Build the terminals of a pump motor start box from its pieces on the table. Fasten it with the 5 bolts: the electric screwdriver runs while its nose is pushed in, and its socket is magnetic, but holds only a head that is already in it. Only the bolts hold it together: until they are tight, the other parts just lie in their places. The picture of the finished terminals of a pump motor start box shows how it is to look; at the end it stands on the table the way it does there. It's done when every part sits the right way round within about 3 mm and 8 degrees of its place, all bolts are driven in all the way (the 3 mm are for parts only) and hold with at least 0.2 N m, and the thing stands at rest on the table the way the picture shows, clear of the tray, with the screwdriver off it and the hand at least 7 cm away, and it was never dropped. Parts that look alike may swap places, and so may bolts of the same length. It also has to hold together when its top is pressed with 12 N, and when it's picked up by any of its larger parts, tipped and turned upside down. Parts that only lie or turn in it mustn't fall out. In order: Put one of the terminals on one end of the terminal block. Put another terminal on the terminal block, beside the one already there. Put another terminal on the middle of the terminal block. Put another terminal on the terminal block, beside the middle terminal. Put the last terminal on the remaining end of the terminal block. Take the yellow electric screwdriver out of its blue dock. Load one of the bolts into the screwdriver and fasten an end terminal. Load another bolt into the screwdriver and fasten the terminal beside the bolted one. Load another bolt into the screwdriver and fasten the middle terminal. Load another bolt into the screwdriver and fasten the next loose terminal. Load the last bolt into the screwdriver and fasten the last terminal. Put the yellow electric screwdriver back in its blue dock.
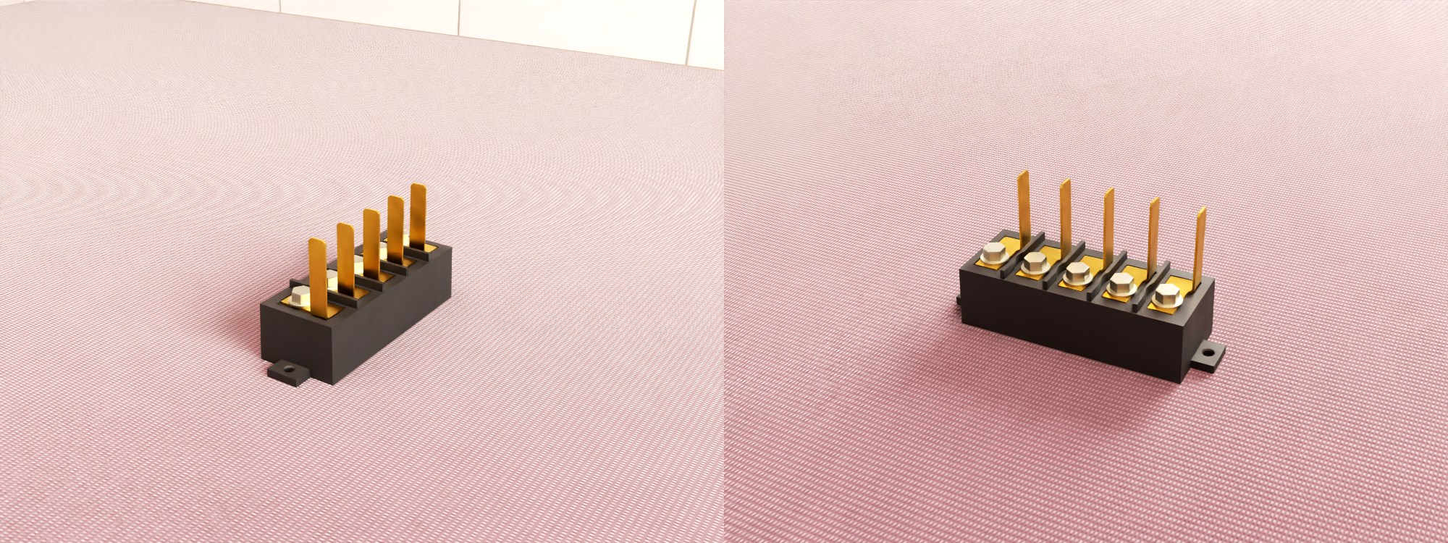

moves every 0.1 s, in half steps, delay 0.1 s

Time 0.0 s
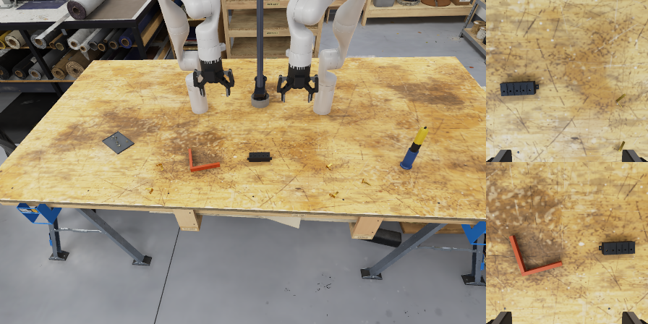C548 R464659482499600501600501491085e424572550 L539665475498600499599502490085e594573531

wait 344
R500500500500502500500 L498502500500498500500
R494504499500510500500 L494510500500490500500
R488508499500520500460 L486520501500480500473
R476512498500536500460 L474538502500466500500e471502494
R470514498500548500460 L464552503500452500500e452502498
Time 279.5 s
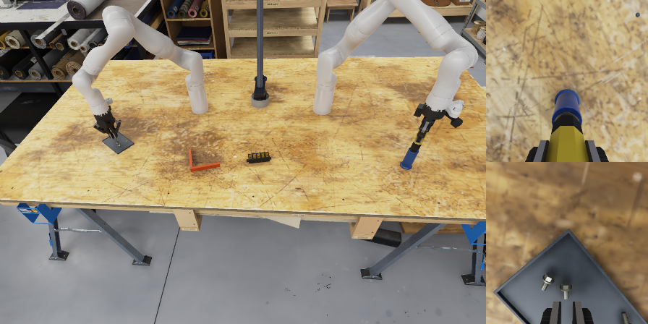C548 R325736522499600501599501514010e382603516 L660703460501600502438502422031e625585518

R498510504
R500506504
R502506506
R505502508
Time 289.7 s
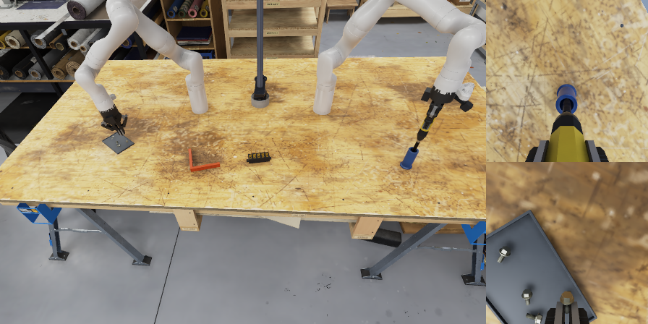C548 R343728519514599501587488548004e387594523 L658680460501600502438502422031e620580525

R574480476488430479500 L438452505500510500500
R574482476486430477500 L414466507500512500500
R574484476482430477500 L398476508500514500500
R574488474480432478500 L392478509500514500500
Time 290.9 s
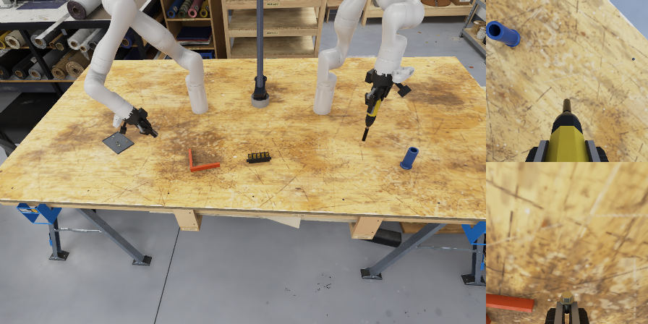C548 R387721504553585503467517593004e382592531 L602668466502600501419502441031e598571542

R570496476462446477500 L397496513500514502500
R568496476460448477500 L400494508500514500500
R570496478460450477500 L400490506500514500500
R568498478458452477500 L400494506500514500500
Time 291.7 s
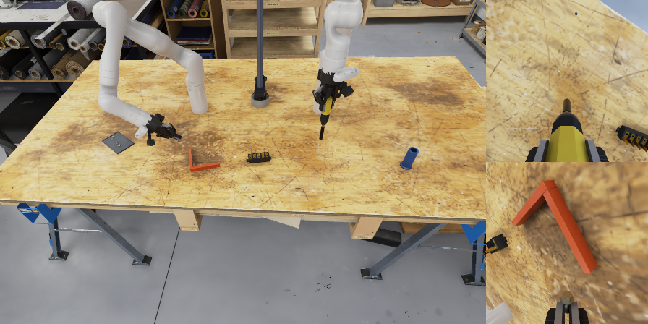C548 R417720494574566506434571524004e367602531 L560667469502600501409502458031e591571538

R566496476450460476500 L401504512500514502500
R566498476448460476500e438560501 L399504512500514500500
R566498476446462476500 L397502513500514500500
R570498476444464475500e432582500 L395502511500514500500
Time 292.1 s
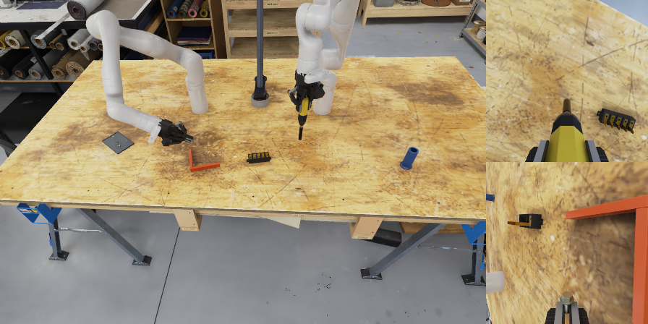C548 R433720489584554507450581471004e357613530 L537668472502600501405502468031e585574531

R572498474442464475500 L393504511500514502500
R572502474440466473500e441604489 L391506511500514502500
R574506474438468473500 L393510511498516500500
R574512476436472473500 L393516511500516500500
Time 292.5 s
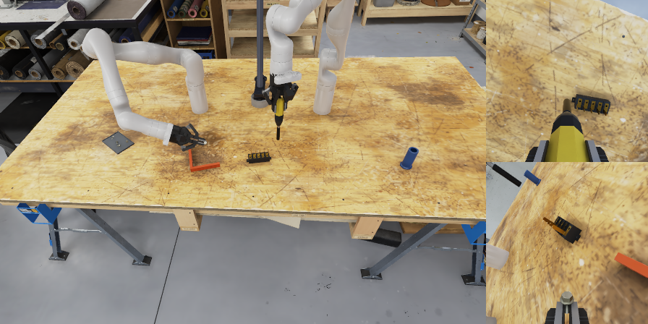C548 R446720484590543509474569433004e345633527 L517670474502600501403502476031e574578523

R574512474436474475500 L395518511500514500500
R574512474436476475500 L399520510500514502500
R574510474436478475500 L400520508498514502500
R574512478442482477500 L416518507498510502500
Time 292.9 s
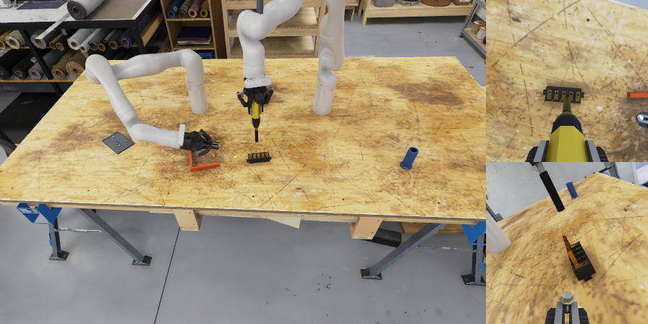C548 R461722479595530510499532405004e342658520 L495674476502600501401502487031e560585516

R569512482452488482500 L440512505500506500500e458528479
R564512493467492487500 L468504501500504500500
R556512497481496494500
R544512502 L498500502
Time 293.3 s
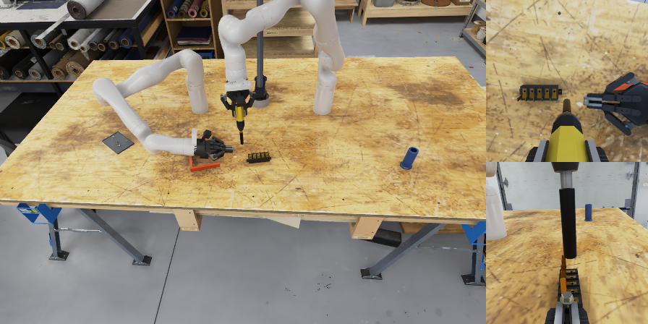C548 R475724476597521510510501400004e345674514 L484676477502600501400502492031e553590513

R531508505
R516504503
hold
hold
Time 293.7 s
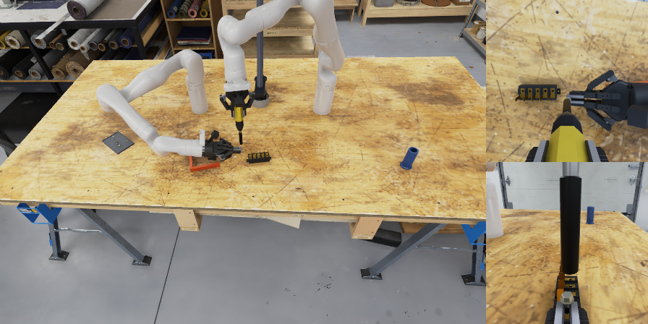C548 R481726477597521510510500401004e347676512 L484676477502600501400502492031e554590513

hold
hold
hold
R500500500
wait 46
L498504500
L498512502
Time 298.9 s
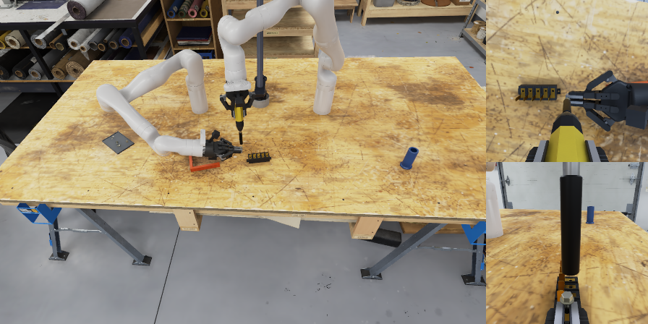C548 R481726477597521510510500401004e347675512 L484677477502600501400502492031e554590513

L498520504
L498522504
L500514502
L500508500
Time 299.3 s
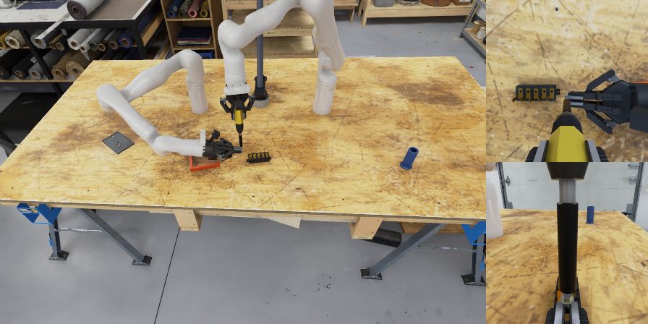C548 R481726477597521510510500401004e347675512 L484681478502600501400502492031e553590512

L500504498
L500504500500502500500
L500504500500512500500
L500502500500522500500
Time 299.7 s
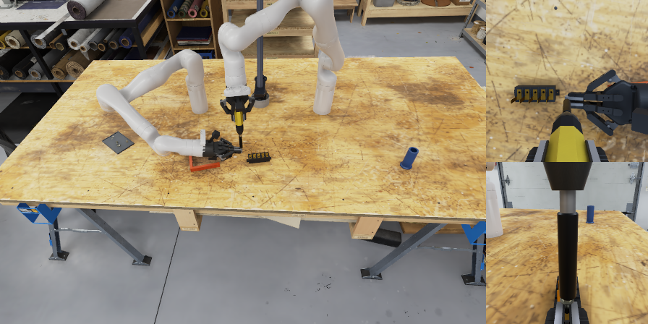C548 R481726477597521510510500401004e347675512 L484682478502600500400502495031e553590512

L500502500500530500500
L502500500500534500500
L502500500500536500500
L502502500500538500500
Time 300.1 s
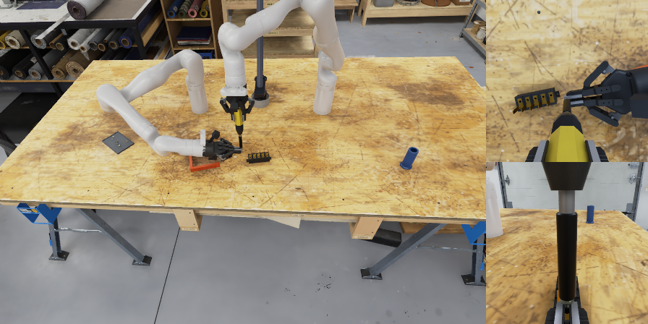C548 R481726477597521510510500401004e347675512 L484682478502600500402502519031e554591511

L500502500500538500500
L500502500500536500500
L500502500500536500500
L502502498500536500500
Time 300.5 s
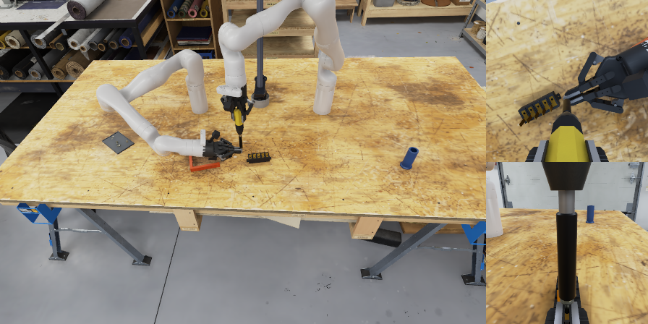C548 R481726477597521510510500401004e347675512 L484682478502600499411502545031e555591509

L500500500500536500500
L500500500500536500500
L500500500500536502500
L500502498500536502500
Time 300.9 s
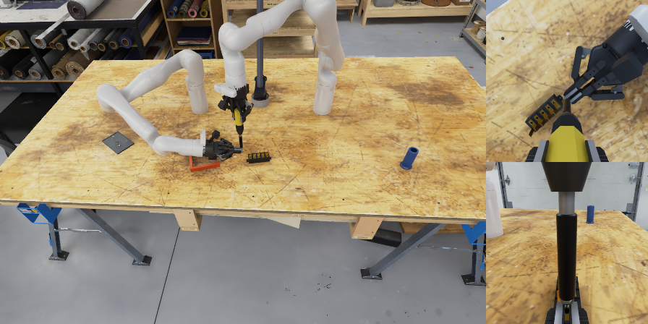C548 R481726477597521510510500401003e347675512 L485682478502600499425502567031e556592507

R500498500 L500502500500536502500
L498500500500536500500
L500500500500530500500
L500502500500522502500
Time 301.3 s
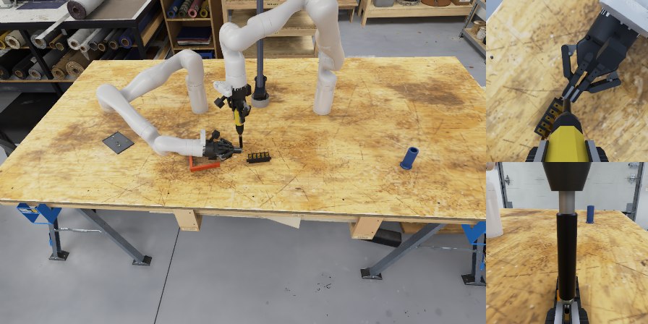C548 R481726477597521510510500401003e347675512 L485682477502600499444502583031e557593505

L500502500500512502500
hold
L498502500500502500500
hold
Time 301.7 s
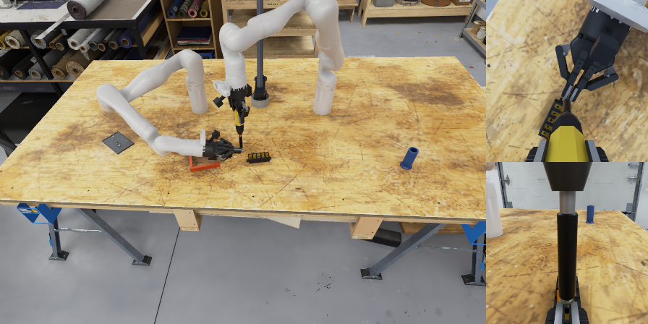C548 R481726477597521510510500401003e347675512 L485682477501600499449502586031e557593505

Le480478546
hold
hold
hold
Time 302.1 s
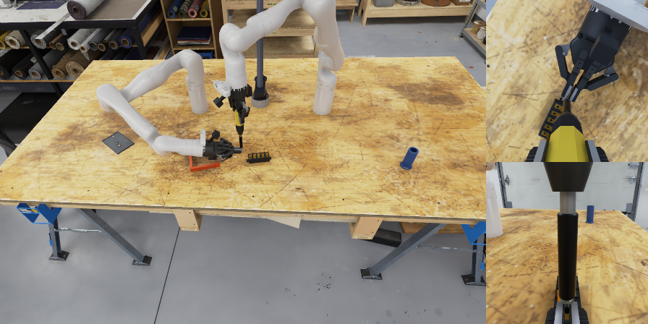C548 R481726477597521510510500401003e347675512 L485682477501600499449502586031e554591511

hold
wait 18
L500498500
L500492500
L500484500
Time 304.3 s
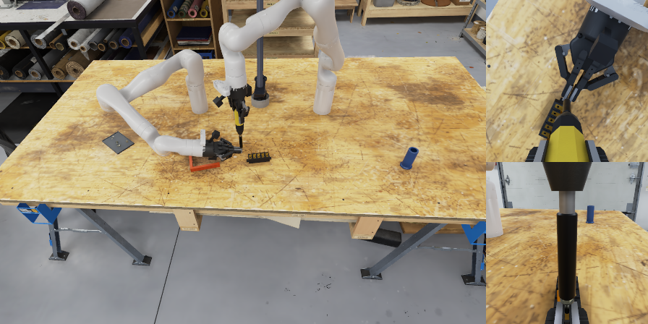C548 R481726477597521510510500401003e347675512 L485682477502600499449502586031e554591511

L498476500
L498474498
L500478500
hold
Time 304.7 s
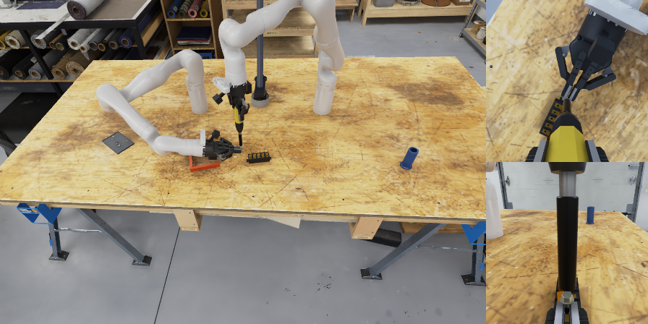C548 R481726477597521510510500401003e347675512 L485678477501600499449502586031e555590511

hold
hold
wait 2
Le495498508
hold
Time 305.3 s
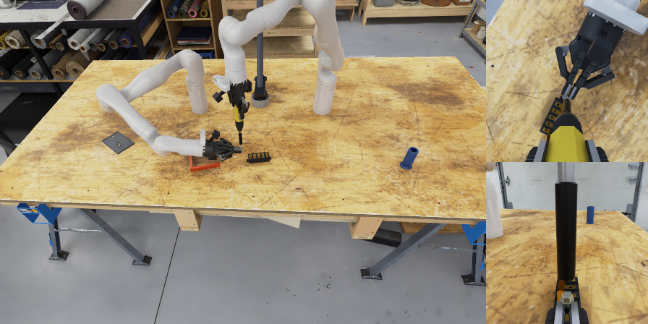C548 R481726477597521510510500401003e347675512 L485677477501600499449502586031e554590512

L498496500
hold
hold
hold
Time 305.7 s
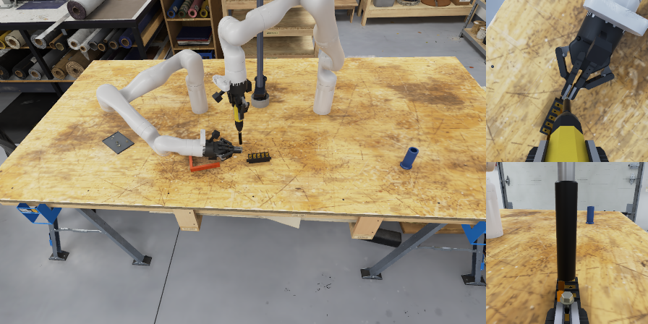C548 R481726477597521510510500401004e347675512 L485677477501600499449502586031e554589513

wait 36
L502506500
L502512500
L502518500
L502516500
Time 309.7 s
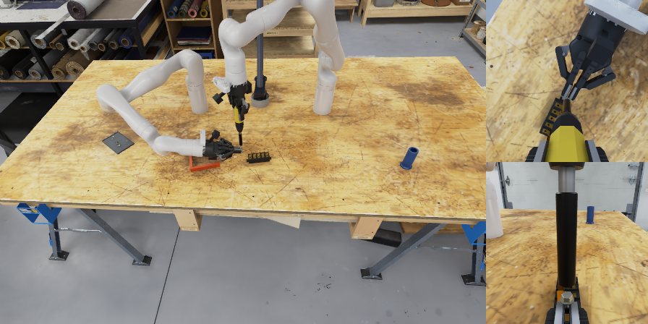C548 R481726477597521510510500401004e347675512 L485680477501600499449502586031e554590512

L502512500
L502506500
L500504500
L500502500500506500500
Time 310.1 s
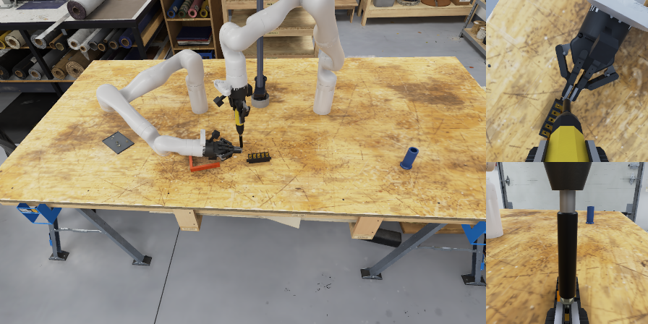C548 R481726477597521510510500401004e347675512 L486682477501600499450502586031e554590512

L500502500500516500500
L500502500500526500500
L500502500500532500500
L500502500500536500500
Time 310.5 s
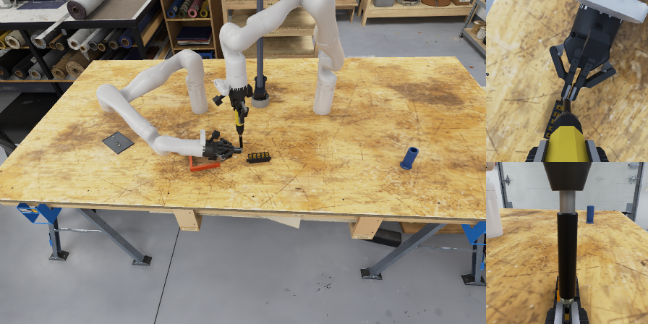C548 R481726477597521510510500401004e347675512 L486682477501600498464502593031e555590511

L500502500500536500500
L500502500500536500500
L500500500502536500500
L500500500500536500500
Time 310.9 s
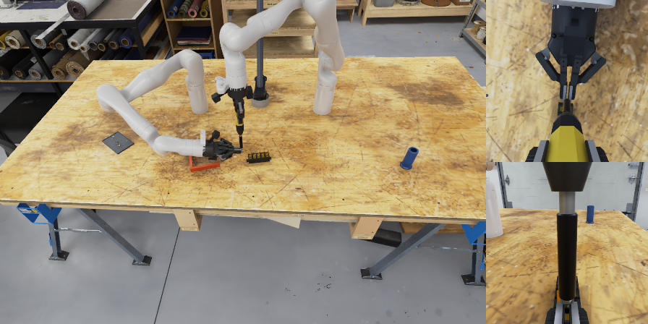C548 R481726477597521510510500401004e347675512 L486682477500600499490501599031e556591509

L500500500500536500500
L500500500500536500500
L500500500502536500500
L500496500500536500500
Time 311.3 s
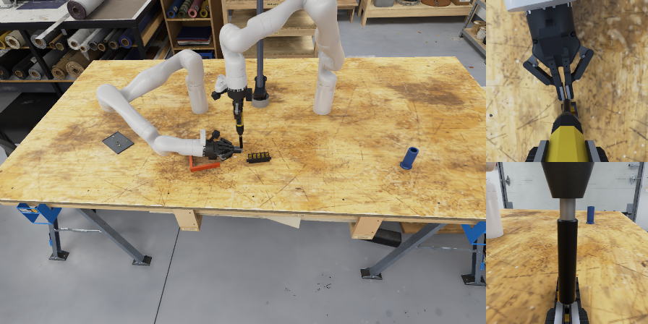C548 R481726477597521510510500401003e347675512 L486682477500600498520502598031e556592507

L500498500500536500500
L500496500500534500500
L500498500502534500500
L500496500502534500500
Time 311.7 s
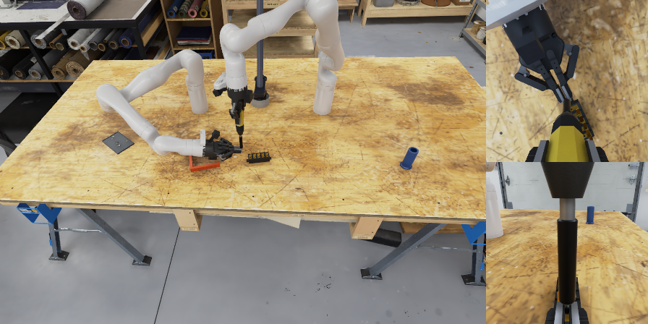C548 R481726477597521510510500401003e347675512 L486682476499600498541502591031e557593505

L500498500502528500500
L500496500500520500500
L500496500500512500500
hold
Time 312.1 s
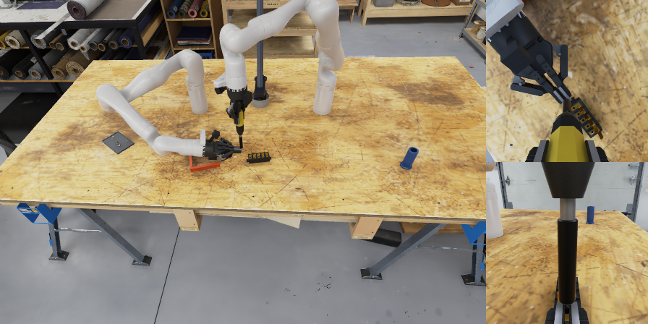C548 R481726477597521510510500401003e347675512 L486683476499600498555502584031e558594504

hold
hold
Le486488525
hold
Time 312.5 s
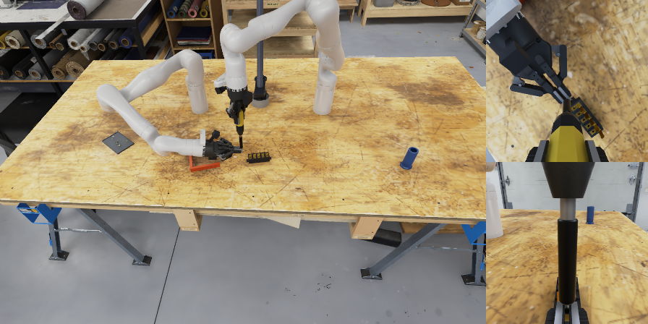C548 R481726477597521510510500401003e347675512 L486683476499600499555502583031e557593506

L500496502
hold
hold
hold
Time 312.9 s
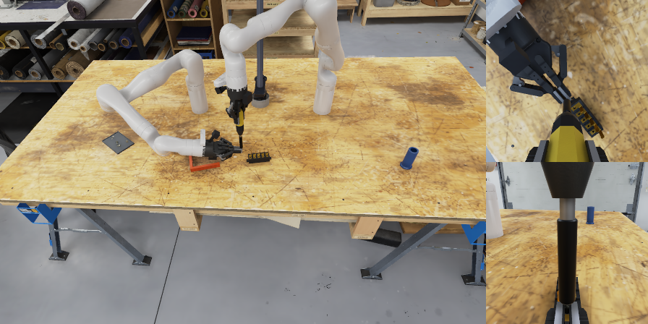C548 R481726477597521510510500401003e347675512 L486683476499600498555502583031e556592508

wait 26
R500502500500500500514
R500502500500500500508
hold
hold
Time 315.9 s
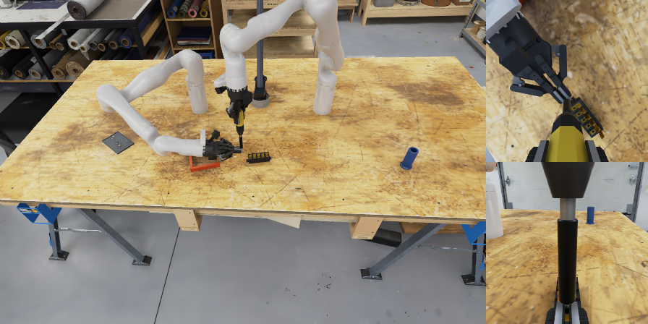C548 R481726477597521510510500401014e347676512 L486682476499600498555502583031e556592507

hold
L504500500
R500498500500500500540 L512500497
R500500500 L528502496
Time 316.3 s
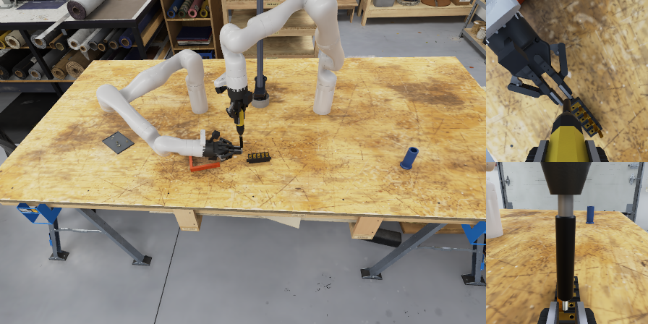C548 R481726477597521510510500401016e347676512 L487683476499600499555502583031e557592507

R502504500498500502500 L540504497
R506514500499500510500 L540512499
R512522501499500518500 L532522497
R518534501498500526500 L518526499
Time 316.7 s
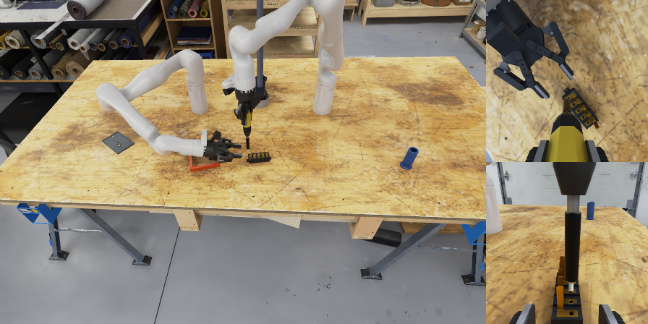C548 R482728476596527510510500401054e349671510 L494686475499600499555502583031e563589508

R522542502496500530500 L506526498
R526536502496500526500 L500520500
R526530502498502520500 L500514500
R526524504499500512500
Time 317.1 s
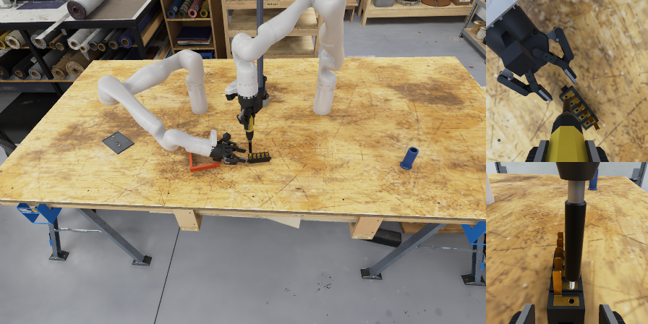C548 R488736477589544509510500401054e358660502 L495690475499600499555502583031e563590507

R526518502
R520512500
R514508499
R506504500
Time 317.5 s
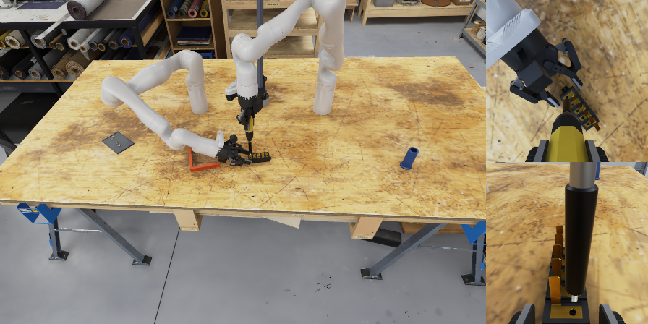C548 R492739477588546509510500401054e361660499 L495690475499600499555502583031e563590507

hold
hold
R500500500500502500460
R500500500500500500460
R500500500500500500460
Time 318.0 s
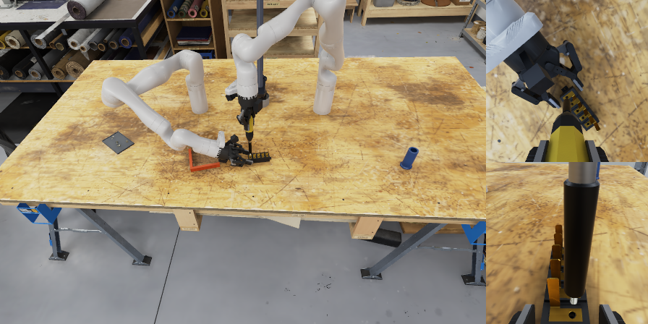C548 R492739477588546509510500400054e361661499 L495690475499600499555502583031e563590507

hold
R500500498500502500464
hold
hold
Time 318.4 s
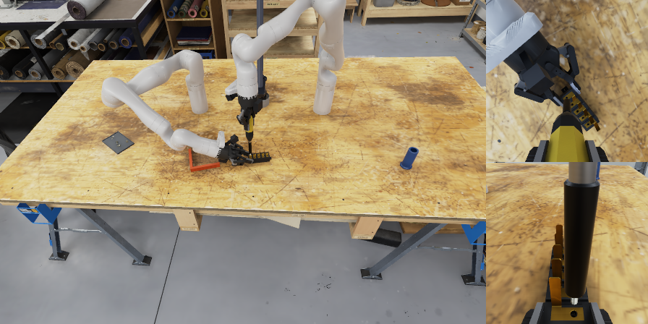C548 R492739477588546509510501400036e361661499 L495690475499600499555502583031e563590507

hold
R500502500500500502500
hold
R500504500
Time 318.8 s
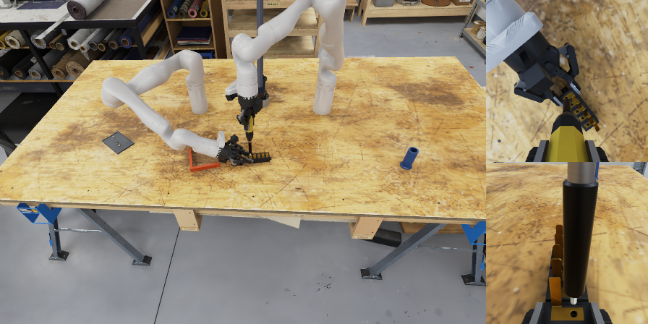C548 R492739477588546509510501400036e361660499 L495690475499600499555502583031e563590507

R500506502500500504500
hold
hold
hold
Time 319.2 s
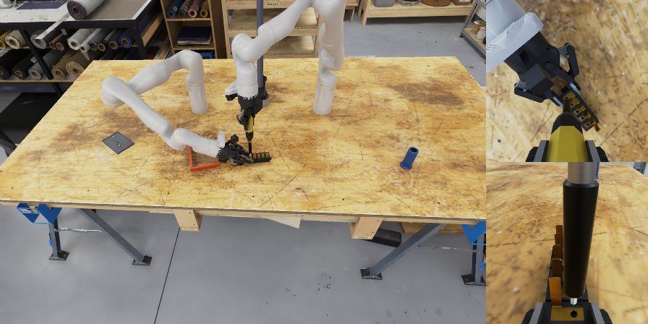C548 R492739477588546509510501400036e362660499 L495690475499600499555502583031e563590507

hold
hold
hold
hold
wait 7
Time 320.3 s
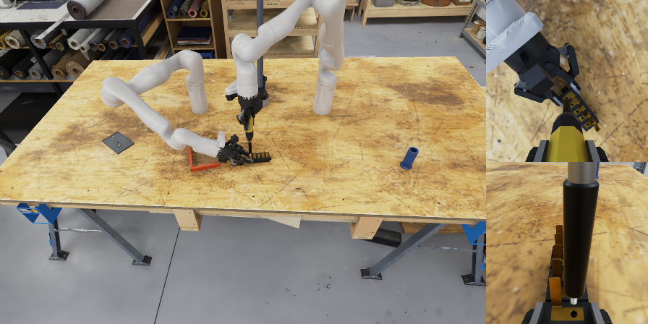C548 R492739477588546509510501400036e362660499 L495690475499600499555502583031e563590507

hold
hold
hold
hold
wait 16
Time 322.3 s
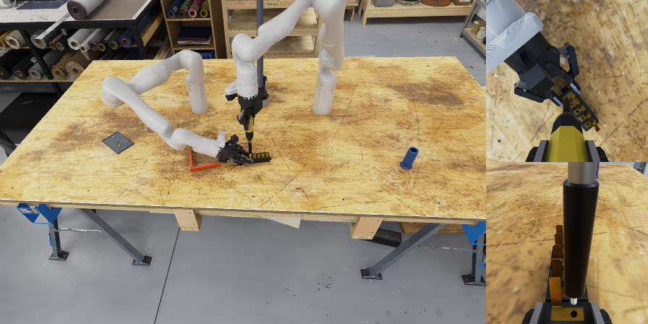C548 R492739477588546509510501400036e362660499 L495690475499600499555502583031e563590507

hold
hold
hold
hold
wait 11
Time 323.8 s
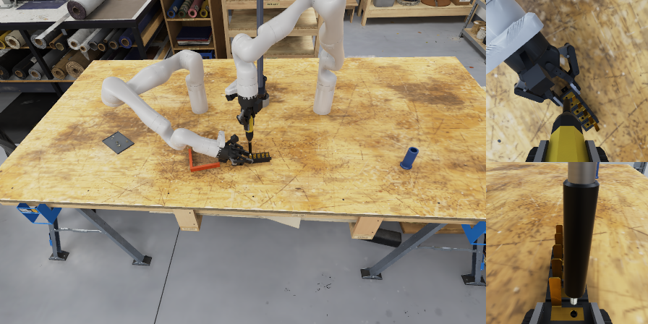C548 R492739477588546509510501400036e362660499 L495690475499600499555502583031e563590507

hold
hold
hold
hold
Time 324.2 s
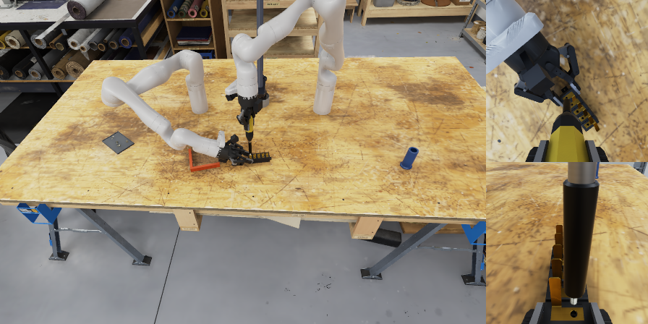C548 R492739477588546509510501400036e362660499 L495690475499600499555502583031e563590507

hold
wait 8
L500502500
L500506500
L502512500
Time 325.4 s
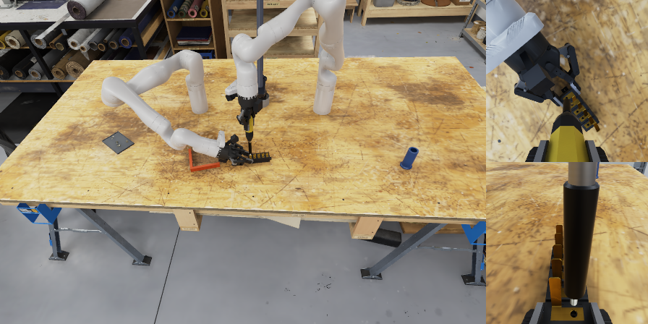C548 R492739477588546509510501400036e362660499 L495691475499600499555502583031e563590507

L502516500
L500516500
L500512500
L500506500
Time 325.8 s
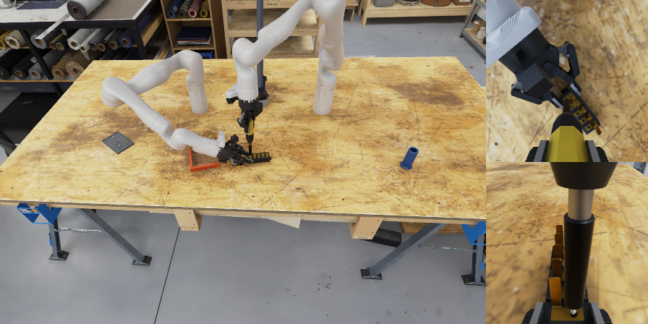C548 R492739477588546509510501400036e362660499 L495694475499600499555502583031e562591506

L500504500
L500506500
L500508500
hold
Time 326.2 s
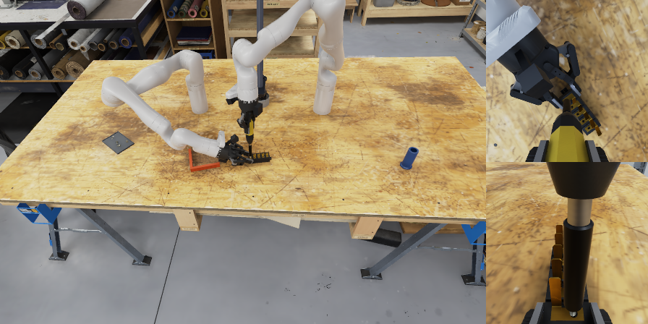C548 R492739477588546509510501400036e362660499 L495695475499600499555502583031e562591506

hold
hold
hold
hold
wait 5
